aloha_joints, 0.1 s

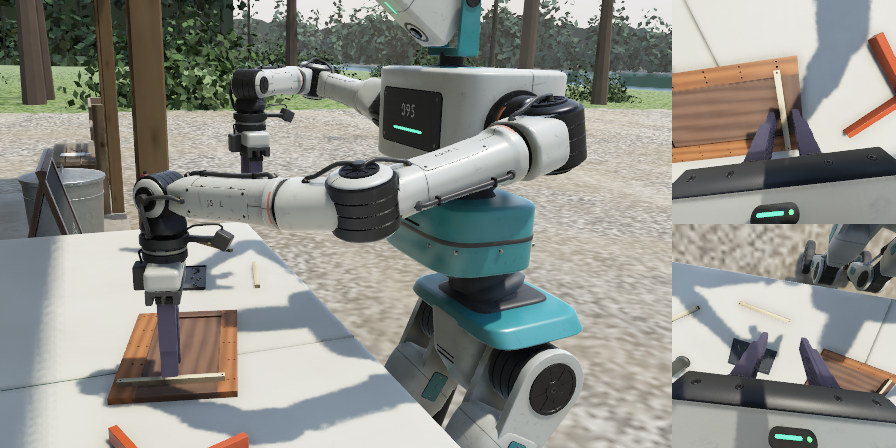R joints 127 77 -121 127 99 -89 48, 339 -328 938, 0 1 -100, 0 100 1, 56. L joints 77 10 -83 58 77 -87 -144, 565 65 806, 0 0 -100, 21 98 0, 30. Torso joints 331. Base. Camera 656 948 1257, -36 -90 -26, -93 37 2
[1.338, 0.174, -1.456, 1.020, 1.339, -1.512, -2.510, 0.23, 2.217, 1.350, -2.118, 2.225, 1.729, -1.555, 0.833, 0.44, 0.331, 0.000, 0.000, 0.000]

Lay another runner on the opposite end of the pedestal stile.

[1.356, 0.235, -1.433, 1.099, 1.348, -1.550, -2.402, 0.44, 2.216, 1.347, -2.118, 2.225, 1.729, -1.556, 0.837, 0.44, 0.331, 0.000, 0.000, 0.000]
